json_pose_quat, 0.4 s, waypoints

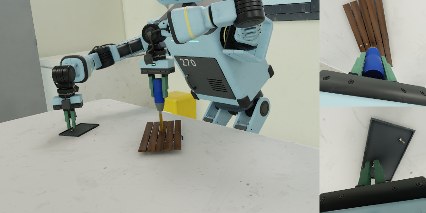R 661 -171 28, 0 0 -100, -80 60 0, 10. L 489 201 166, 1 -1 -100, 34 -94 1, 36. Base. Camera 1299 1245 453, -59 -77 -24, -78 63 -8
{"right": {"position": [0.661, -0.171, 0.028], "rotation": [0.001, 0.449, -0.893, -0.002], "gripper": 0.010}, "left": {"position": [0.489, 0.201, 0.166], "rotation": [0.003, 0.985, 0.171, 0.004], "gripper": 0.036}, "base": [0.000, 0.000, 0.000]}

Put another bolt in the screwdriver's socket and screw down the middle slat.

{"right": {"position": [0.662, -0.171, 0.028]}, "left": {"position": [0.489, 0.201, 0.161], "rotation": [0.004, 0.985, 0.171, 0.002], "gripper": 0.000}}
